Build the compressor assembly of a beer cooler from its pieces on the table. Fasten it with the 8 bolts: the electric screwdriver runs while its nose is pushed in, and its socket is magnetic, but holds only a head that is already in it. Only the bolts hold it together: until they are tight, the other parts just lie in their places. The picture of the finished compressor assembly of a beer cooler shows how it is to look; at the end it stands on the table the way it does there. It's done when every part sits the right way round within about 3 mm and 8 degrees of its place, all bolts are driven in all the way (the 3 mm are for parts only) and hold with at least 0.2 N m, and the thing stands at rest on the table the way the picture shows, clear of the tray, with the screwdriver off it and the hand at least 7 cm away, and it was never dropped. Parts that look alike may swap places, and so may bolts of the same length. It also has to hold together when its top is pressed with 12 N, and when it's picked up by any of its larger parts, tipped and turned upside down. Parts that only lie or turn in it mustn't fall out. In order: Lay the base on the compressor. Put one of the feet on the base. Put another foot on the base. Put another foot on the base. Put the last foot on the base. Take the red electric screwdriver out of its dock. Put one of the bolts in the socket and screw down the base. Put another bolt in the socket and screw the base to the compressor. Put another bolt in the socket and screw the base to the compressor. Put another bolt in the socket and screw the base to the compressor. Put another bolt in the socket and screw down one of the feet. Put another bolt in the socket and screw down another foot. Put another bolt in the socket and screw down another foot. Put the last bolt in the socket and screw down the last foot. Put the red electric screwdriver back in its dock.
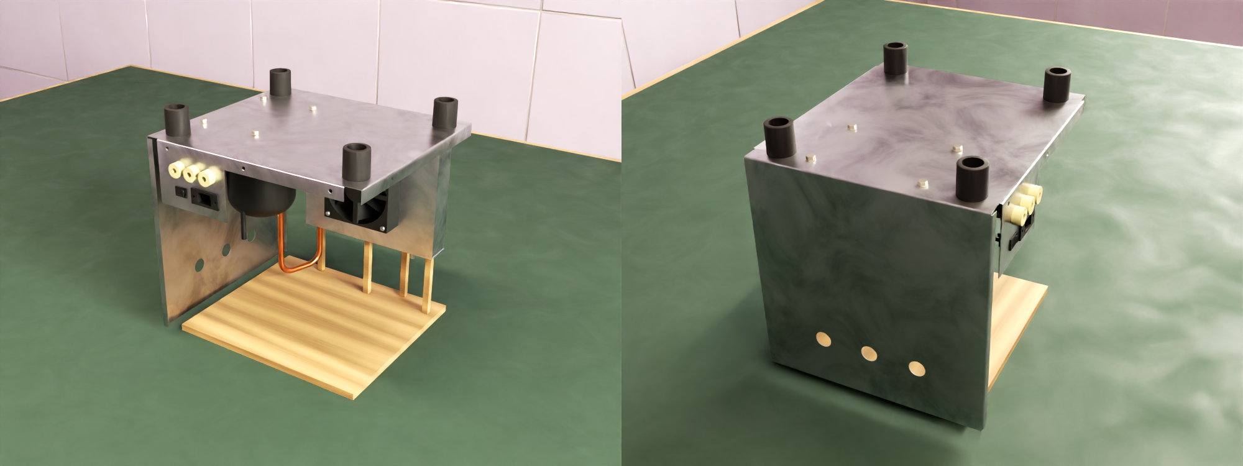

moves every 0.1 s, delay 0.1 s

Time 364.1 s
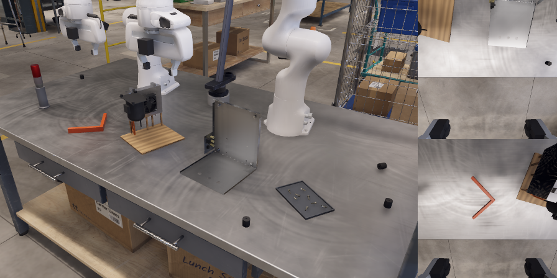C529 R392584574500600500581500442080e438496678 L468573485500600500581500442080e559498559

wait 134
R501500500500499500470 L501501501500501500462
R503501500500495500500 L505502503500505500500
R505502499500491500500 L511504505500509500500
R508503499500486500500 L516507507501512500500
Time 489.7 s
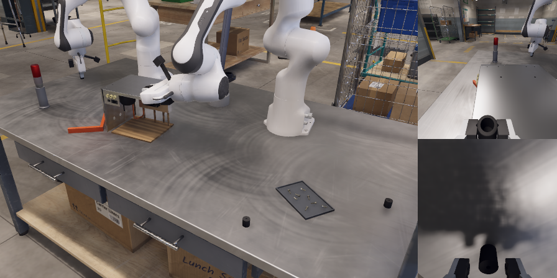C529 R329657724500600500542500409038e379513684 L446608546412517544544500590019e549501557

L499504500
L500503500
L500503500
hold
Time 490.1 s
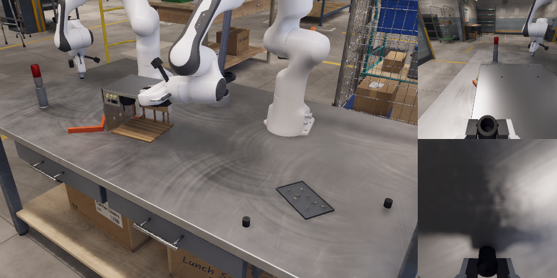C529 R329657724500600500542500409019e378513684 L445610547412517543544500590019e548502556

L500500500500500500514
R500496500 L500500500500500500511
R500489500
R500485500
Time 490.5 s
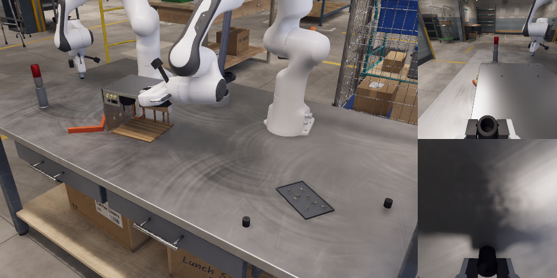C529 R330656723500600500542500409019e379513684 L445610547412517543544500590026e547502556

R500486500
R500491499
R501496499
R501499500
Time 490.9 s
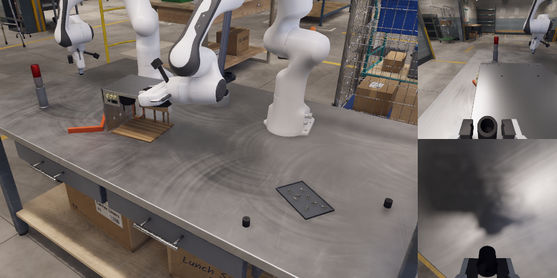C529 R329651723500600500542500409019e383510682 L445610547412517543544500590030e547502556

hold
hold
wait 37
R500496498500501499500 L505499497
R501488492499501499500 L515497493
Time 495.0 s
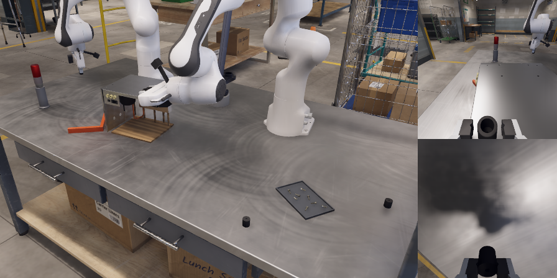C529 R330651723500600500542500409019e384509682 L445610547412517543544500590030e547502556

R501479483498502497500 L520496487498501501506
R503472472497504495500 L516497482494502504500
R505469463496505493500 L509498478490504507500
R507467459495506492500 L501500477487505509500
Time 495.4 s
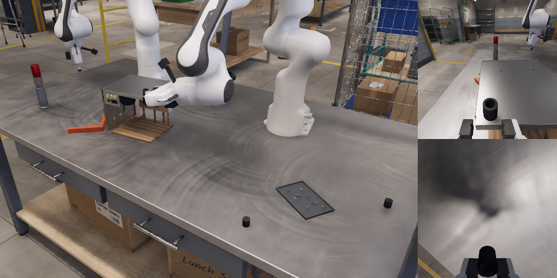C529 R330643716504600497538496408019e392504680 L451609542412517544545505589030e551501556

R507467459495506491500 L495501478486505509500
R506467459495506491500 L493502479485504510500
R505466459495505491500 L493501479485504510500
R505465459495505491500 L493501479486504510500
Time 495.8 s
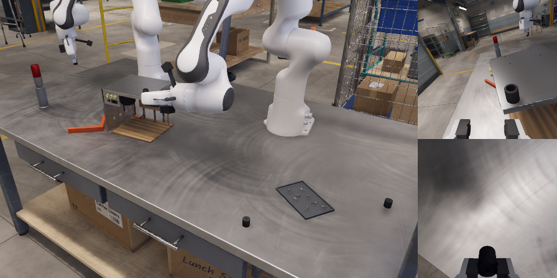C529 R333629699514598490528486405019e409498682 L450609532413514547549530582036e548503550

R505465458495506491500 L493500478486503510500
R505466457495506491500 L493501478486503510500e490509489
R505467457495505491500 L493500477486504511500
R507470456495505490500 L493501478486504511500
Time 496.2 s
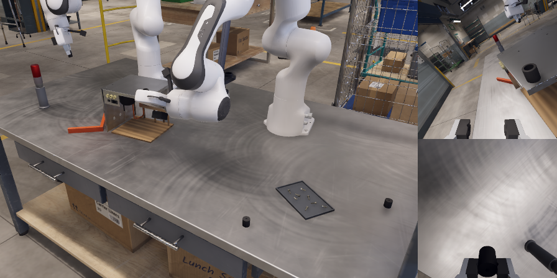C529 R335614681525595482517478404019e420496685 L447609523414511550547554570036e544507544

R510473454496505490500 L494501479486503511500
R512478451496506490500 L494500480486502511500
R514482449496506490500 L494500479486502510500
R515487449496505490500 L494501479486503510500
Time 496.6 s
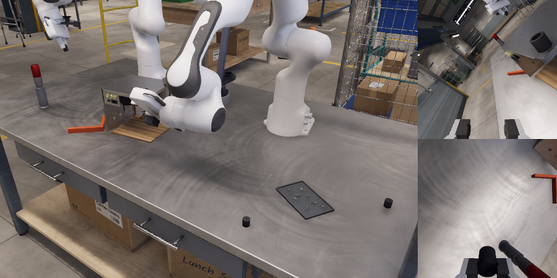C529 R339603661535590475506471404019e423496686 L444610513415507552539575553036e541512538

R517491450496505490500 L494502478486503511500
R520495451496505490500 L493501478487502512500
R522498451496505490500 L493500478487502512500
R522499450497505490500 L494501477486502511500
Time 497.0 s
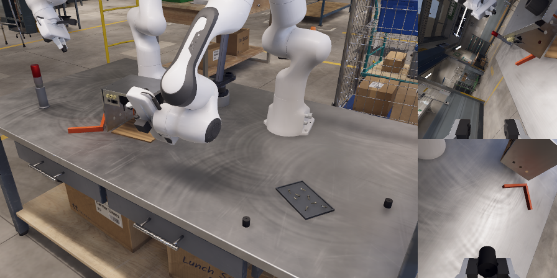C529 R346599640546583467494467406019e423496683 L442610504417504555527590534036e538517533

R521500449497505490500 L495502477486502511500
R521501448497504490500 L494501479487502512500
R521502449497504490500 L493501481488501512500
R522500449497505490500 L491501483488501510500
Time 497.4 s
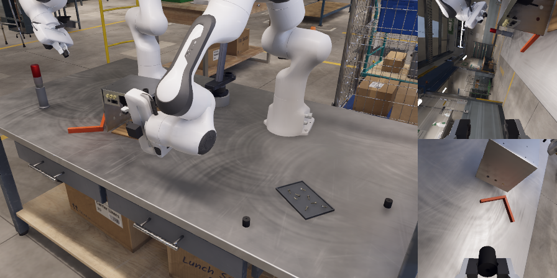C529 R355598619555574461482465408019e420496678 L439611495418501558511598514036e535523527

R521498449497505490500 L488501491491501507500
R521498448498504490500 L484500502496500504500
R520499448498504489500 L486500508
R519500449498504489500 L492499506
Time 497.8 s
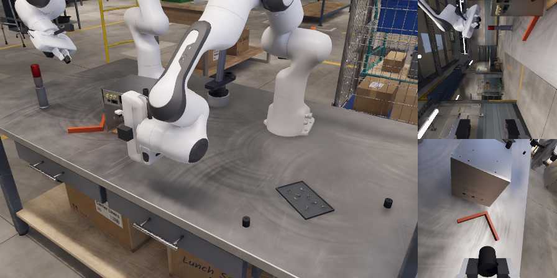C529 R364598597562565456471466410019e416497671 L434611491419499559499600500036e533528524

R519501450498504490500
R519500450498504490500 L500500500500500500500
R520499450498504490500
R520499450498504489500
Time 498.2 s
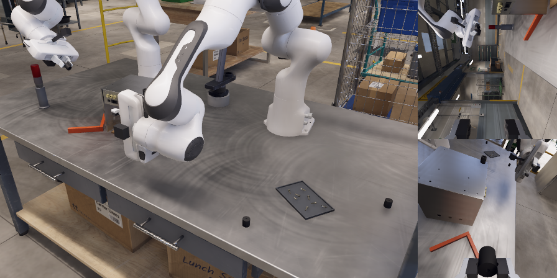C529 R372598575569554452462470413019e411499661 L432611492419499559499600501036e532527525

R520499450498504489500
R521499450498503489500
R521500450498503489500
R522501451498503489500
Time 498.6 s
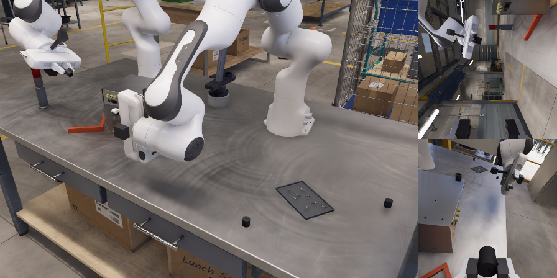C529 R380597554574542448454475415019e407503651 L432611492419499559499600501036e532527525

R524503452499503489500
R526505453499503489500
R529507454499503489500
R530509457498503488500
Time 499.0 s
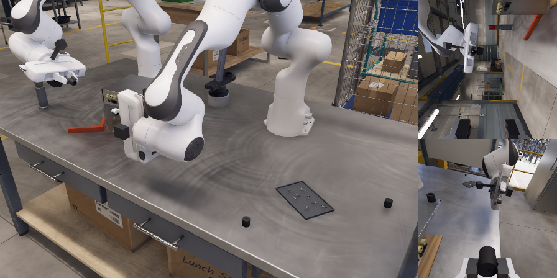C529 R390598534578529445448483416019e404510640 L432611492419499559499600501036e532527525

R533511459499502488500
R534515461499502489500
R537516463499502489500
R537518465499502489500
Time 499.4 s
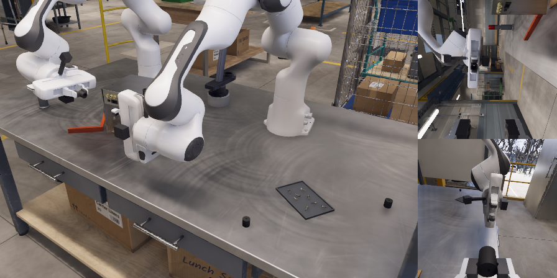C529 R404602516581515443444491418019e402518628 L432611492419499559499600501036e532527525

R535517467499502489500
R533515471500502491500
R529510476500502494500
R522504481500501497500
